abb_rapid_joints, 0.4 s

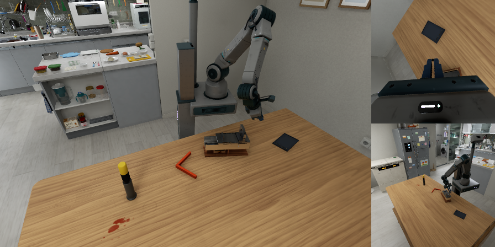R joints 47 32 -48 126 -118 -70 65, 209 -356 235, 56 19 -80, -25 -89 -39, 6. Torso joints 573. Base. Camera -274 -1138 811, 9 80 -59, 99 -12 -2
MoveAbsJ [46.5,32.4,-47.9,125.5,-117.5,-70.3,64.9], vmax, fine, tool0;
g_MoveTo 6.1;
Set_torso [573.3];
Set_base [0.0,0.0,0.0];

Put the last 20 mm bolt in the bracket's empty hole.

MoveAbsJ [59.4,32.6,-48.0,131.6,-111.5,-64.6,31.2], vmax, fine, tool0;
g_MoveTo 0.1;
Set_base [0.1,0.0,0.0];
